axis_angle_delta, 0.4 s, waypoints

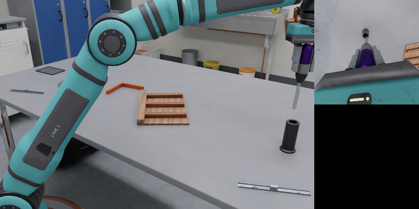R 831 -395 276, -1 1 -100, -84 54 1, 35. Base. Camera 40 -858 526, 49 77 -41, 84 -54 -1

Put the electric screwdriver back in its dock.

position: 0.1 -0.3 -1.0; rotation: -0.94 -0.35 -0.03 0.5; gripper: 2.5
base: 0.0 0.0 0.0
